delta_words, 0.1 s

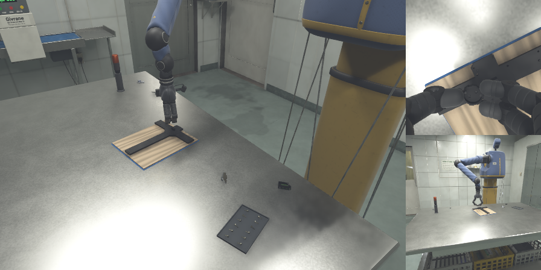R -151 611 1085, 1 100 0, 25 0 -97, 19, tips 0 -24 159, 15 17 160, -15 19 161. Base. Camera 669, 0 54 84, 100 0 0

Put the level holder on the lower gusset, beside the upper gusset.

R left 16 down 11 away 8 cw 8 close 15t500504498i500496498m500495498 B500500500
